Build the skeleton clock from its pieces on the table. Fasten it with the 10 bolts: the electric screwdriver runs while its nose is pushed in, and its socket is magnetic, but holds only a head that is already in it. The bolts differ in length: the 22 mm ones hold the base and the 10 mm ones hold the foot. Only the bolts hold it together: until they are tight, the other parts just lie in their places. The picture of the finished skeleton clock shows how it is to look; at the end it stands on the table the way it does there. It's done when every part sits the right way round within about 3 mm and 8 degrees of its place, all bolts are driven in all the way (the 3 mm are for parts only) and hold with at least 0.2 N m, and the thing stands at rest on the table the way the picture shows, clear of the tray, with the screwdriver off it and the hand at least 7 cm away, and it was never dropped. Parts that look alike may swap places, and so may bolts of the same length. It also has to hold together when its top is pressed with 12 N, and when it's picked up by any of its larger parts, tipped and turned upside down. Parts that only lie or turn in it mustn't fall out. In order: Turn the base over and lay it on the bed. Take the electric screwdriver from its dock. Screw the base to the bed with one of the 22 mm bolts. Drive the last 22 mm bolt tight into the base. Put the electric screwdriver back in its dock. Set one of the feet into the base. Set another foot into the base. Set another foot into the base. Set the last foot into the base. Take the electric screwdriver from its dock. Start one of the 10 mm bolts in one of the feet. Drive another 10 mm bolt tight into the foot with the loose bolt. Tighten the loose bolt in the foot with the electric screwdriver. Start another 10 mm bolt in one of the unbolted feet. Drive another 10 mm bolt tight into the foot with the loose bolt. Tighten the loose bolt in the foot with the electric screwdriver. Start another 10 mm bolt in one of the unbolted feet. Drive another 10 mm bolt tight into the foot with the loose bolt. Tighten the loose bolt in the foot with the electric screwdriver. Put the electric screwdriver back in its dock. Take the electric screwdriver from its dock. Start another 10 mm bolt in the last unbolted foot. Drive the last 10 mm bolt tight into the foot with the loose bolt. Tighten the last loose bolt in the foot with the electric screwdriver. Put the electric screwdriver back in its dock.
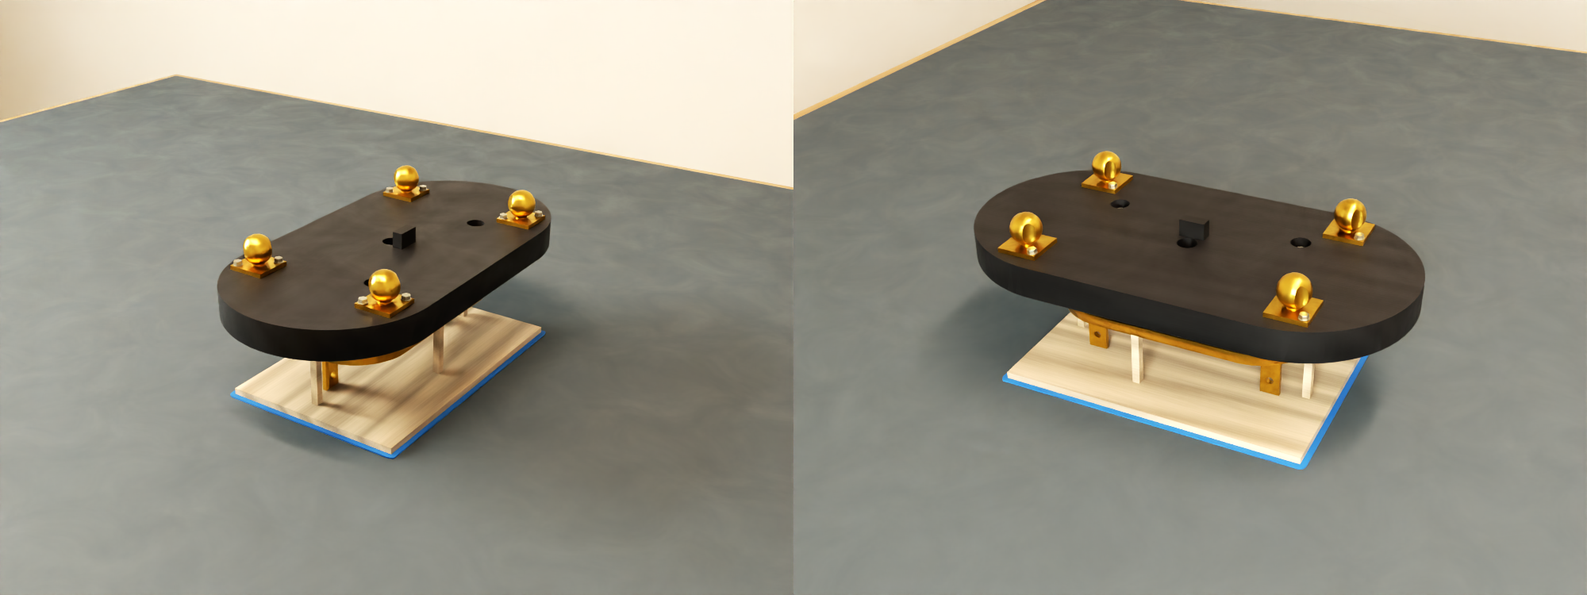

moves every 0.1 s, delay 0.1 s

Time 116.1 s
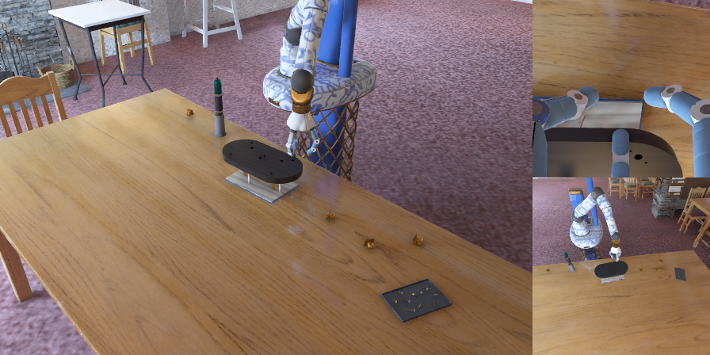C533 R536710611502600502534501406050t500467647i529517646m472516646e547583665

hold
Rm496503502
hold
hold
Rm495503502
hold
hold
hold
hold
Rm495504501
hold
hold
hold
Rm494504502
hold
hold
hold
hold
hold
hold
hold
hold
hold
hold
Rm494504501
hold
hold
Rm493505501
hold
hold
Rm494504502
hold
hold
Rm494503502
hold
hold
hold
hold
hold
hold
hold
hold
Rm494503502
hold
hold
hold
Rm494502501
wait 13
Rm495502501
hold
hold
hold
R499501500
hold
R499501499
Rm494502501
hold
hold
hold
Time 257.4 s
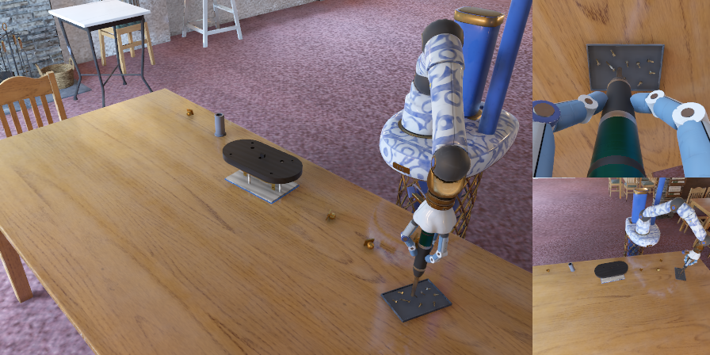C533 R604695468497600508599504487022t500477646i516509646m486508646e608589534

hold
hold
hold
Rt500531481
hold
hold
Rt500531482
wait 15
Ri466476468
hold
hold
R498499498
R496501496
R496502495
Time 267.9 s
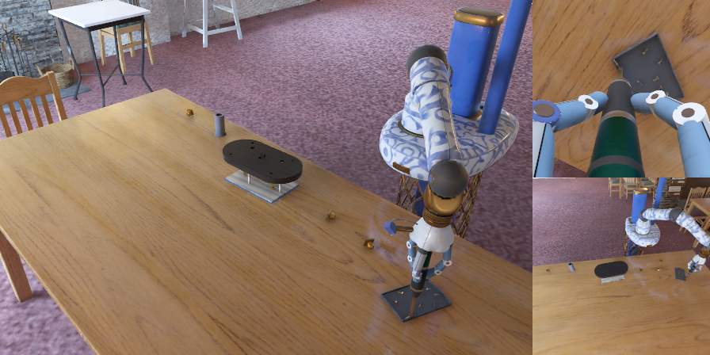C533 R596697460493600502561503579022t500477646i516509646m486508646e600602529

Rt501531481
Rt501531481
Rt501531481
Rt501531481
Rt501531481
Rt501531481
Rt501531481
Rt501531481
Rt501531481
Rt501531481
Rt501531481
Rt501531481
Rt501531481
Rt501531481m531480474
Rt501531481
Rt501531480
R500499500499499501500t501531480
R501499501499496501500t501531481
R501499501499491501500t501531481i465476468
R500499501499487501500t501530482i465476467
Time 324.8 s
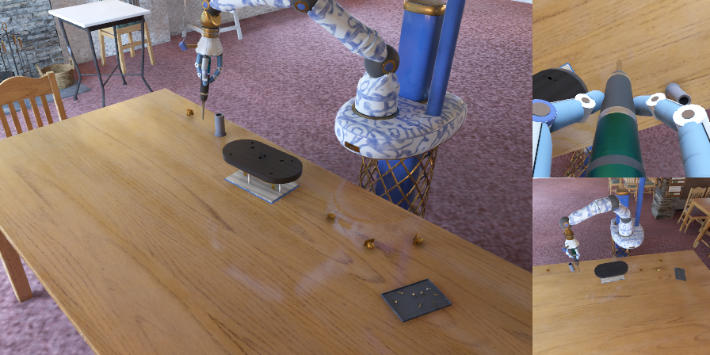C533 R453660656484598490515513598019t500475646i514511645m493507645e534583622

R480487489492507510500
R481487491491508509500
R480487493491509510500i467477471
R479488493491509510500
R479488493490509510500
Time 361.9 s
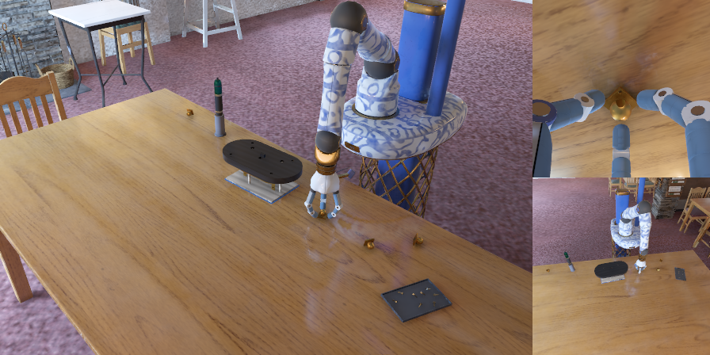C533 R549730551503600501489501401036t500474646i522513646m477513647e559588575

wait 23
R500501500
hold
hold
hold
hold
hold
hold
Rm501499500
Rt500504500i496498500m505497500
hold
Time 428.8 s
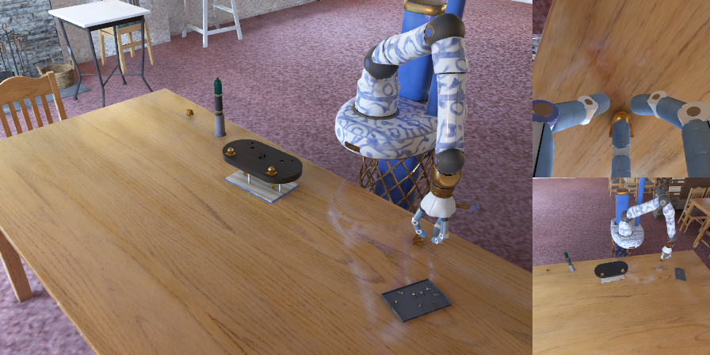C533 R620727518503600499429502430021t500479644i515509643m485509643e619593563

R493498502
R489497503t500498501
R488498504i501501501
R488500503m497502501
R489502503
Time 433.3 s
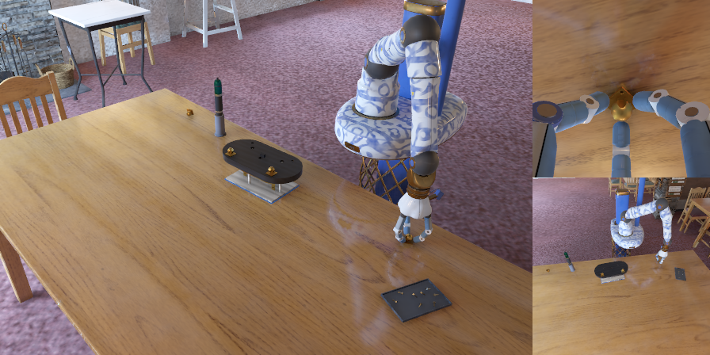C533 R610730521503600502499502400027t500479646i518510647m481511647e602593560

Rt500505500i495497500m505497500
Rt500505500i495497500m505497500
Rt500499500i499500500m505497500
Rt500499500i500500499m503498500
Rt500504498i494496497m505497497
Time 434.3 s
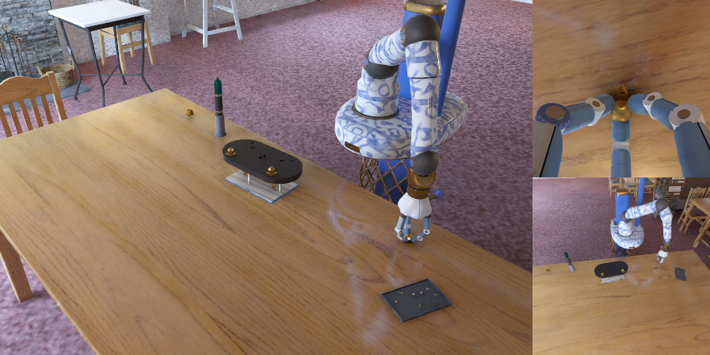C533 R610730521503600502499502400015t500484647i514508647m488507646e602593560

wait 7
Rm510495494
hold
hold
R500499501
R499496501m510495495
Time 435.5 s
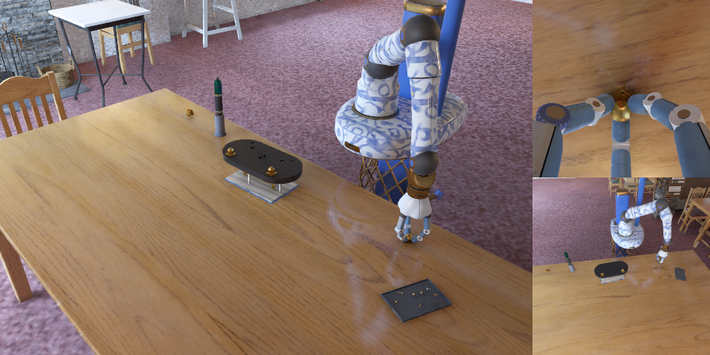C533 R610730521503600502499502400015t500484647i514508647m488507646e602593560

R495492502500502500500
R488488506500505500500
R479486511500509500500
R468486515500512500500
R461486519500514500500
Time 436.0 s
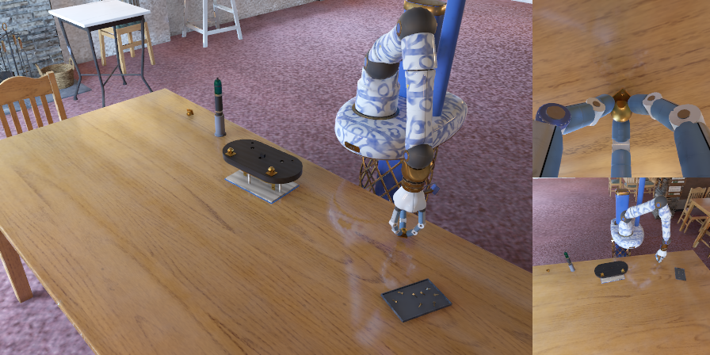C533 R604726524503600501491502400015t500484647i514508647m488507646e599588563

R459486520500516499500t500509495
R460486521500517499500m510496495
R460486522501517500500
R459486523501517500500t500509496
R461486523500517500500
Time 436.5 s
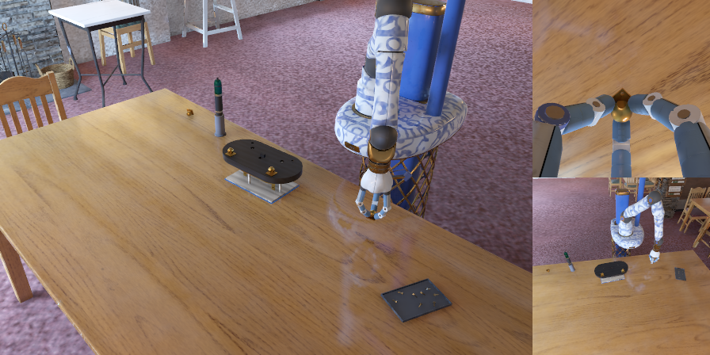C533 R580718536504600500461501408015t500484646i514508647m488507646e585579572

R461486524500517500500
R461486526501518500500
R460486526501518500500i487493493
R460486526500518500500
R460486528500518500500
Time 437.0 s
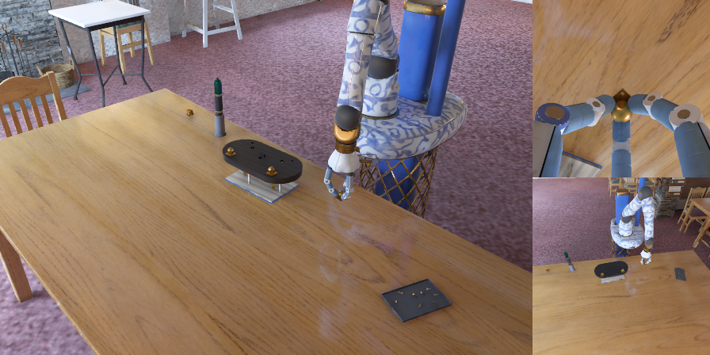C533 R556710550504600498433502426015t500484646i514508647m488507646e573572584

R460486529501518500500
R461486531501518500500
R463486533500518500500
R465487535500518500500
R465490535501518500500
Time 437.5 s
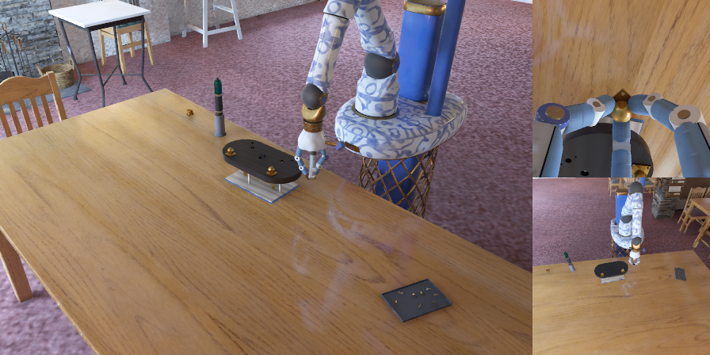C533 R533702569504600497411502454015t500484646i513509647m488507646e565567598

R466492535501518500500m510496496
R467495536501518500500
R468497537501518500500
R468498538500519500500
R469498539500518500500m511496495
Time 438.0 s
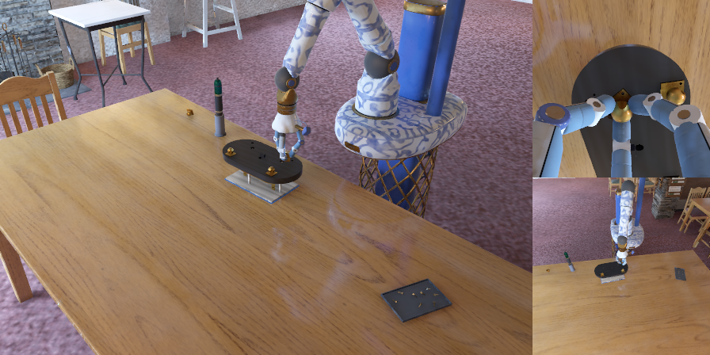C533 R514699591504600496401503487015t500485646i513509647m487508647e558566608

R471499539501518500500
R472501539501518500500t499508496
R472503540500518500500i487492493
R472505541500518500500
R474506538501516500500
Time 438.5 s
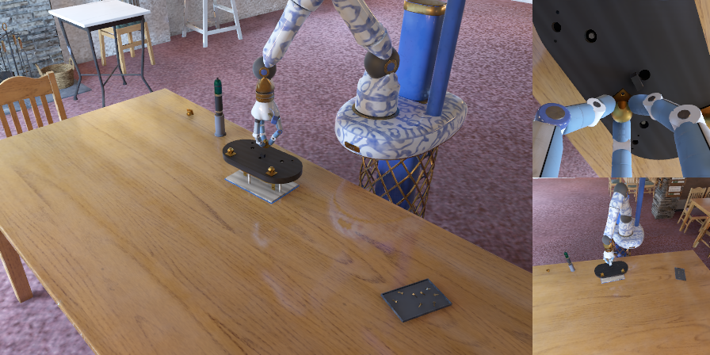C533 R497699615503600495403504523015t500485646i513509647m488508647e549569617

R478506532501513500500
R485508523500510500500
R492508514500506501500
R497506506501503501500t499508497
R499503501t499508497
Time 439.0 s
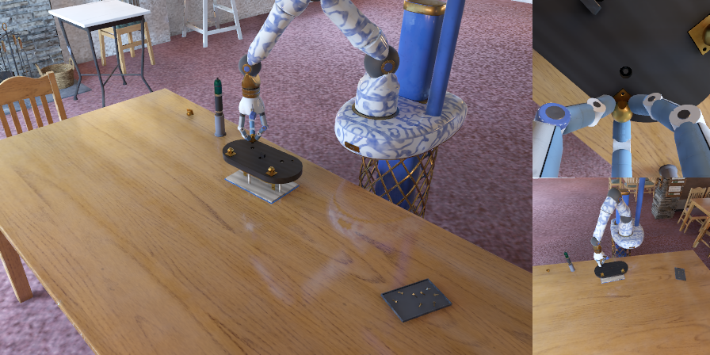C533 R488703632503600494410505544015t500485646i513509647m488508647e541575622

Rt499508497
R500500500t499508496i486492492
Rt499508496
Rt499508496
Rt499508496m510496495
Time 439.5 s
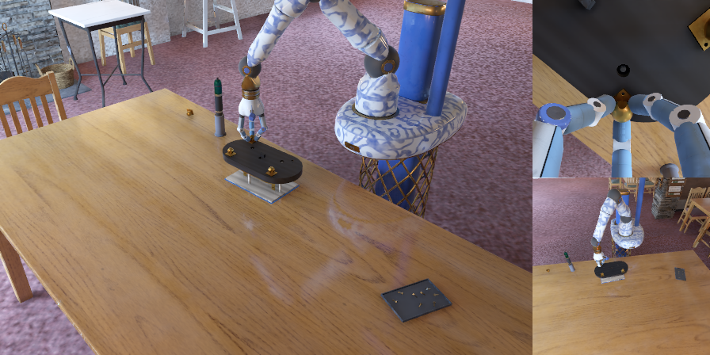C533 R487704632502600495411504545015t500485646i513509647m488508647e540576622

Rt499508496
Rt499508496
Rt499508496
Rt499508496
Rt499508496
Rt499508497
Rt499507497
Rt499507497m511496495
Rt499508496
Rt499508496
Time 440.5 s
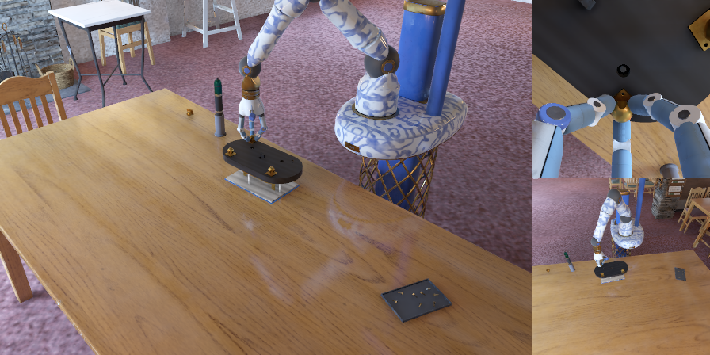C533 R487704632502600495411504545015t500485646i513509647m487508647e540576622

Rt499508496
Rt499508496
Rt499507496
Rt499507496
Rt499507497
Rt499508497
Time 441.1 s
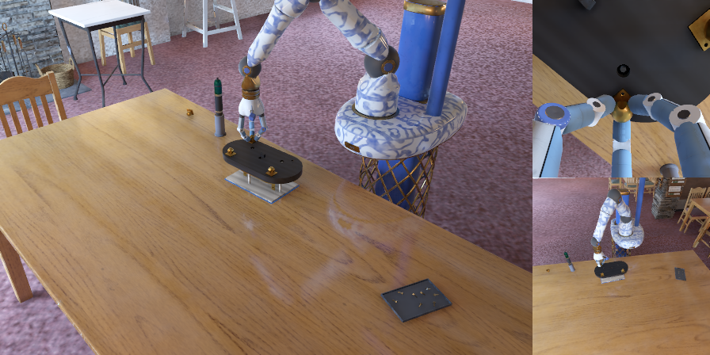C533 R487704632502600495411504545015t500485646i513509647m488508647e540576622

Rt499508497
Rt499508497
Rt499508497
Rt499507497
Rt499508496i486493493
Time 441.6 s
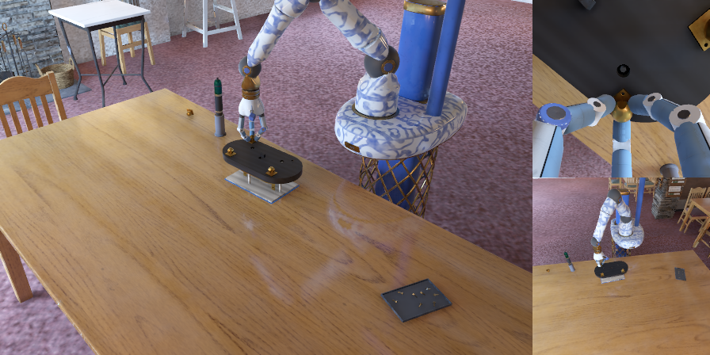C533 R487704632502600495411504545015t500485647i513509647m488508647e540576622

Rt499508496
Rt499507496
Rt499507496i486492492m510497495
Rt499507496
R500501500500499498500t499507497m511496495
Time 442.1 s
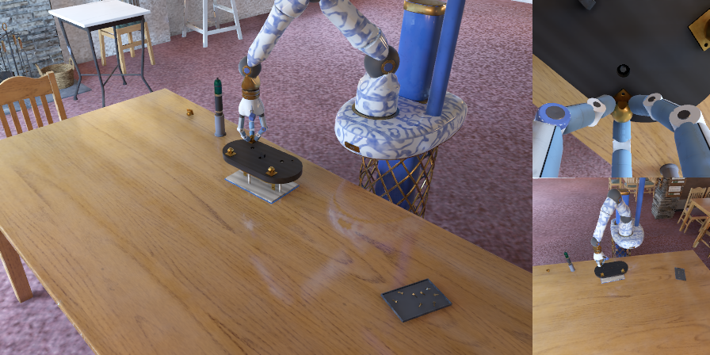C533 R487704632502600495411504545015t500485646i513509647m487508647e540576622

R500502501500499496500t499507497
R499503501500499496500t499507497
R500503500500500497500t499507497
R500503500t499507497
Rt499507497
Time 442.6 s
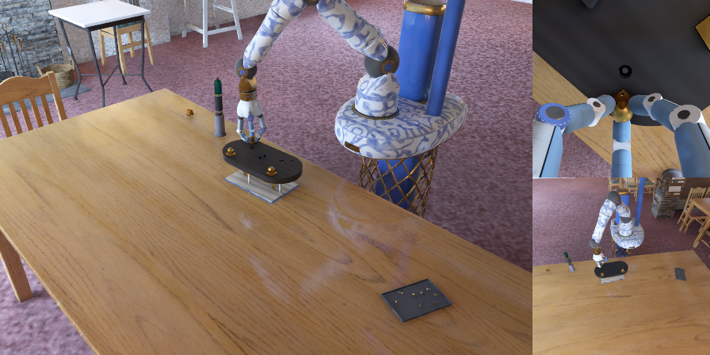C533 R487706632508600495410509544015t500485646i513509647m487508647e538578621

R500502500t499507497
Rt499507497
Rt499507497i488493493m511496494
Rt499506497
Rt499506497m511496495
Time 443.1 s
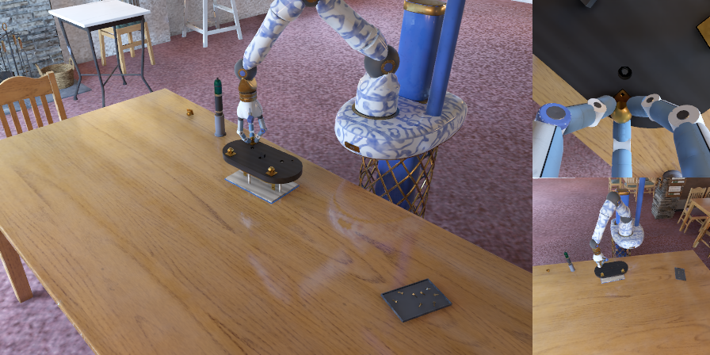C533 R487707632508600495411509544012t500486646i511508646m489507646e537579621

Rt499506497m510497495
Rt499506498i488494494m509497496
Rt499506497m510496495
Rt499506497
Rt499506497
Rt499506497
Rt499506497
Rt499506497
Rt499506497
Rt499506497
Rt499506497
Rt499506497
Rt499506497
Rt499506497
Rt499506497
Rt499506497m510495495
Rt499506497
Rt499506497
Rt499506497
Rt499506497
Rt499506497
Rt499506497
Rt499506497
Rt499506497
Rt499506497
Rt499506497
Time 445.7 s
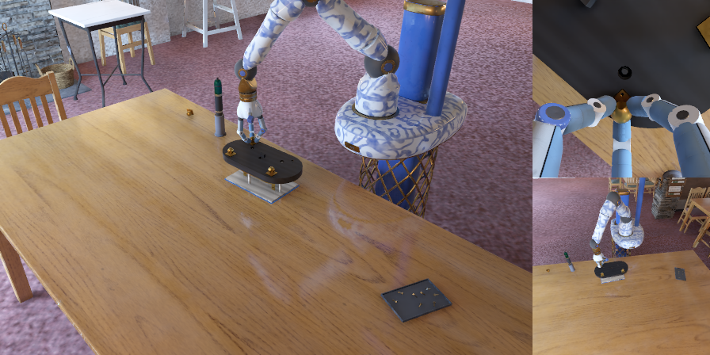C533 R487707632508600495411509544012t500486645i511508646m489507646e537579621

Rt499505498i489495494m509496496
Rt500502499i495498498m504498498
Rt500499500i501500500m499500500
Rt500499500
Rt500498500i501501500m499501500
Rt500498500i502501500m498501500
Rt500496500i503502500m497502500
Rt500493501i508504500m492505500
Ri507503500
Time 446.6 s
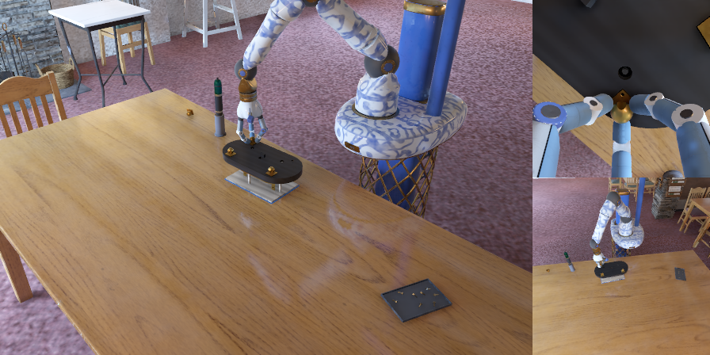C533 R487707632508600495411509544020t500481646i515510646m485509647e537579621

Rt500495500m494503500
hold
Rt500499500
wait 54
R500495500
R501489499
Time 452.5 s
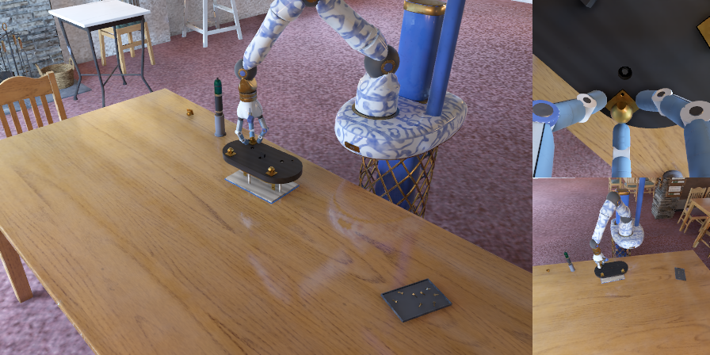C533 R487707632508600495411509544033t500476646i521513646m478513647e537579621

R501479499t500499500
R500469500
R500461501
R501456501
R501456500
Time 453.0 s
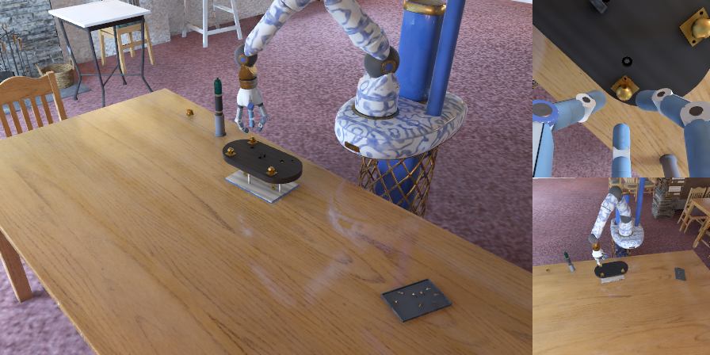C533 R488693632507600495411509544034t500475646i521513646m478513647e545571622

R500460499
R499470500
R499482501
R500492501
R500497500
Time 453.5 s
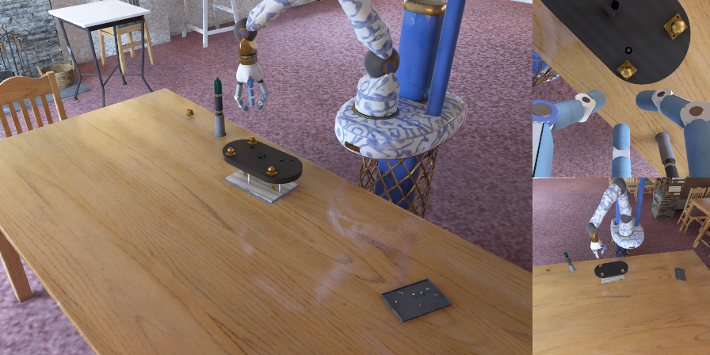C533 R488674633507600495411509544034t500475646i521513646m478513647e555564623

hold
hold
hold
hold
B500499500
B500495500
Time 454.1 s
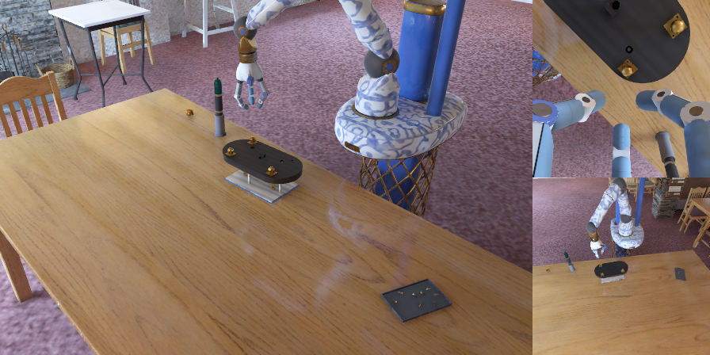C533 R488673633508600495411509544034t500475646i521513646m478513647e555564623

B500487500
B500477500
B500469500
B500463501
B501458501
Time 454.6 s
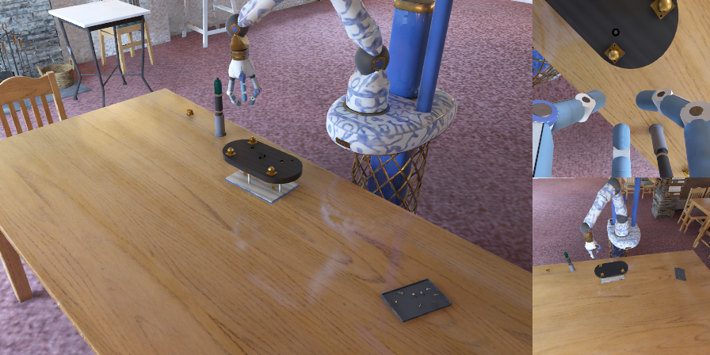C533 R480673641507600495411509544034t500475646i521513646m478513647e549564630

B501453501
B500450500
B500449500
B500451501
B500454501
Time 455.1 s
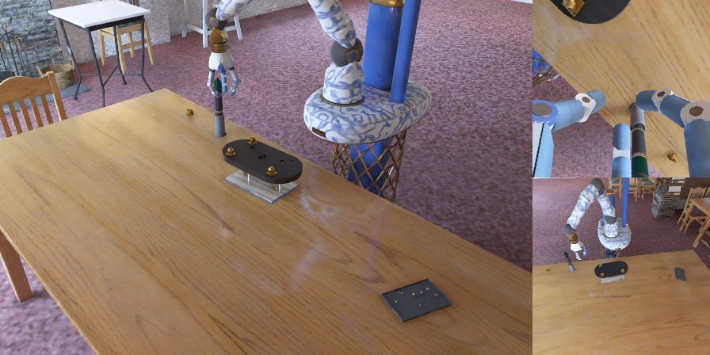C533 R461673660508600495410509544034t500475646i521513646m478513647e530564648

B500458501
B500464500
B500472500
B500480500
B500489500
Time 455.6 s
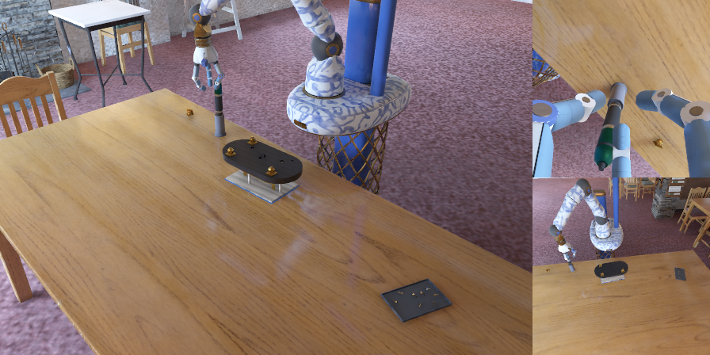C533 R447674674508600495410509543034t500475646i521513646m478513647e516564663

hold
hold
hold
hold
hold
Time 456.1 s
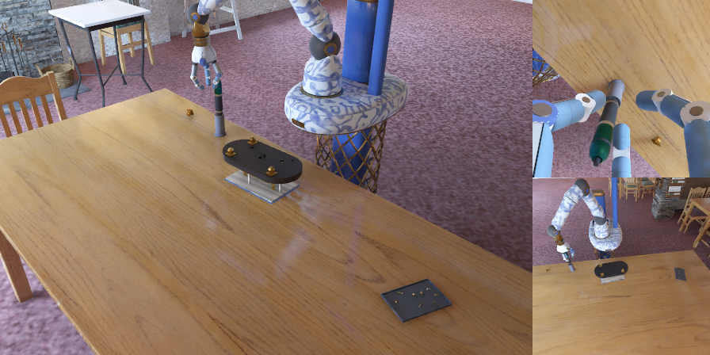C533 R446673675508600495410509543034t500475646i521513646m478513647e514564665

hold
hold
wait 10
R499498502
R497496504500501500500t500499500i501501500m499500500
R495498511500503500500
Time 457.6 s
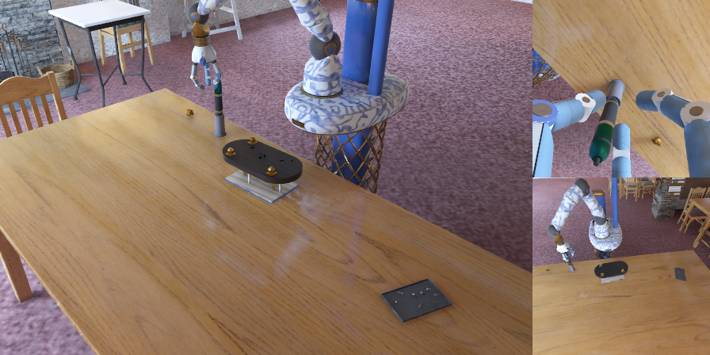C533 R446673675508600495410509543034t500475646i521513646m478513647e514564665

R492502519500504501500t500498500i503501500m498501500
R487507529501506501500
R483512536501508501500t500498500m498502500
R480515538501508501500t500498500i502501500m498502500
R479516538501508502500t500498500i502501500m498501500
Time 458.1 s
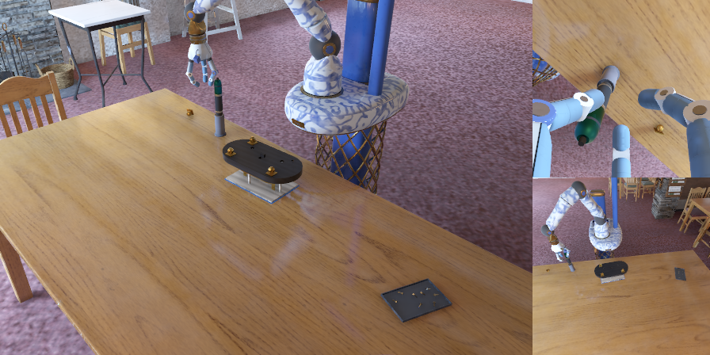C533 R440675688506600495415508552039t500472646i524514646m476513647e508568669

R480518536501508502500t500497500i503502500m497501500
R481522534501507502500m498501500
R482527531501507502500t500497500m498501500
R484530530501507502500i502501500m498501500
R485531529500506502500m498501500
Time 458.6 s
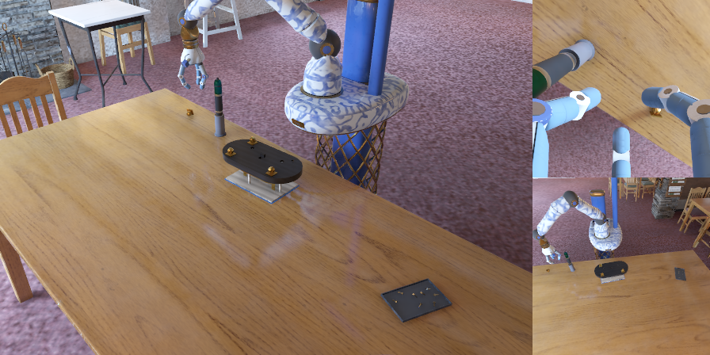C533 R430687709504600496423506564046t500469646i527515646m473515647e494579677

R485531529500506502500
R484531529501506502500
R484531529501506502500
R484532530501507502500
R485533530501507502500
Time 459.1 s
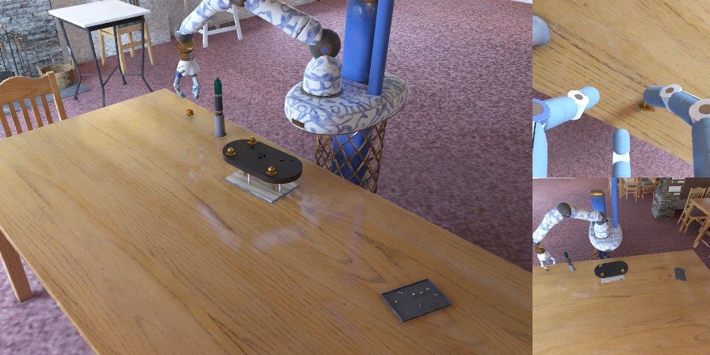C533 R422704726502600496432504573049t500468646i528516647m472516647e483596687

R486531527501505502500
R488526523500504502500
R492518516500504502500
R495510509
R497504503
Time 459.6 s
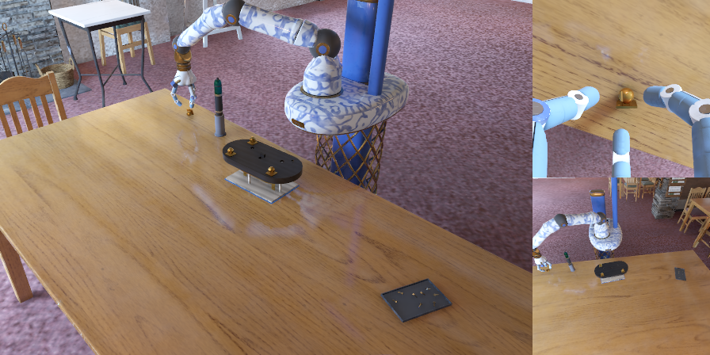C533 R416719740500600496439503579049t500468646i528516647m472516647e478614697

hold
hold
hold
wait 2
R500500500
hold
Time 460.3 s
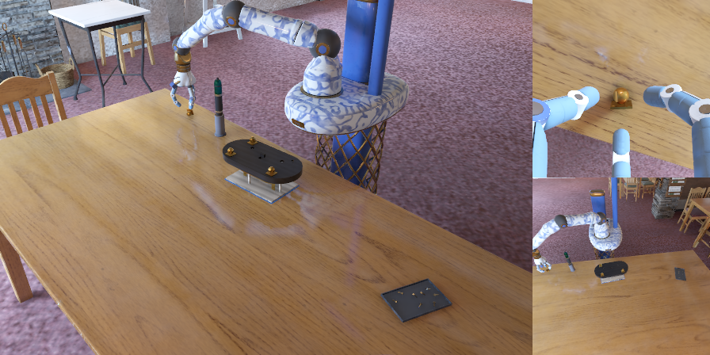C533 R415720741499600497439502580049t500468646i528516647m472516647e477616698

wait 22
R499501498m501500500
R498505494500499500500t500504499i495497499m505497499
R497509491t500507498i491495497m509495497
R497512490500498500500t500509497i489494496m511493496
R498513492500498500500t500508498i490495497m510494497
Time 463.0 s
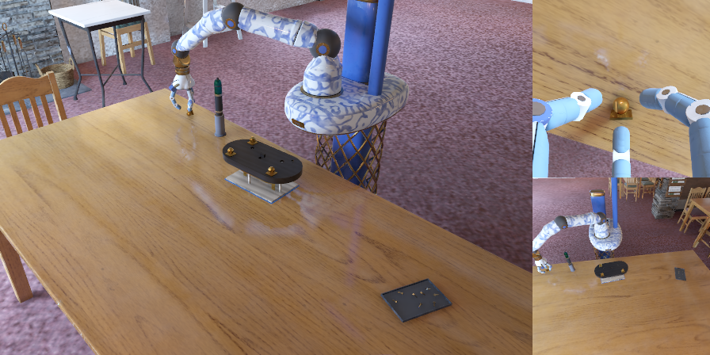C533 R414723738499600496439502579038t500472645i523513645m477513645e477617697

R499510496t500506499i493496498m507496498
R500506501t500504500m505498499
R502502503t500504499i496498499m504498499
R502499505t500495503i508504504m492505504
R503498507m491505504
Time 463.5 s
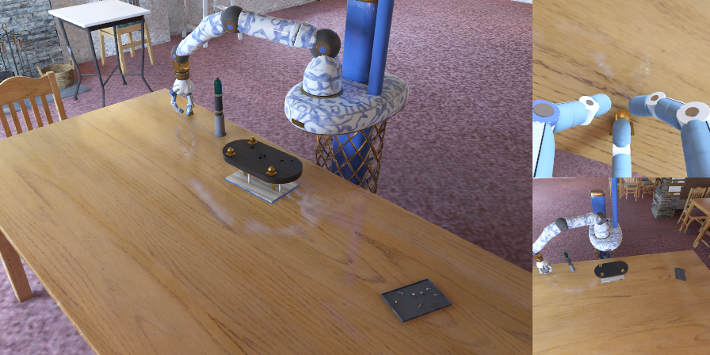C533 R414727737499600496437502578018t500481643i514508642m487508642e476620697

R504499509
R504499511
R504501511
R504503511m497501501
R504504510m498501501
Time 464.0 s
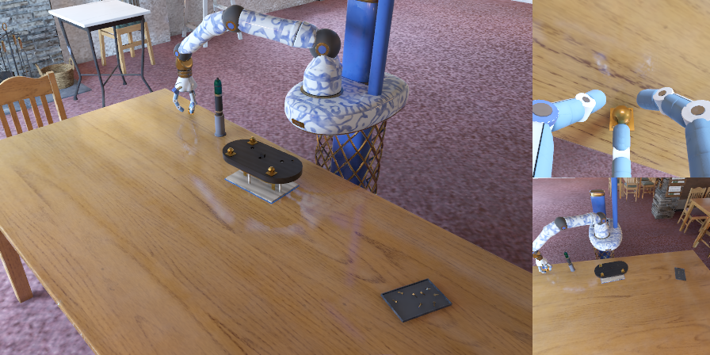C533 R416727743499600496437502578035t500474647i522513646m478513646e477620700

R504505509
R503506509
R503506508500502500500
R502505506500508500500m501499500
R502503505500521500500
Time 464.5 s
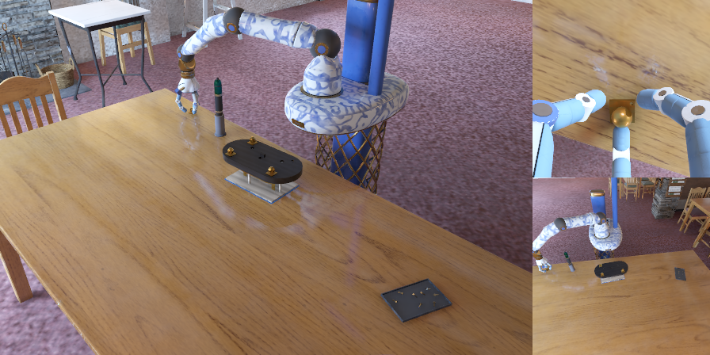C533 R418730748499600496440502580037t500474647i523513646m476514647e478623703

R502501505501532500500
R501499503501537500500
R501499502500537500500
R502500503500531500500
R501500502500520500500
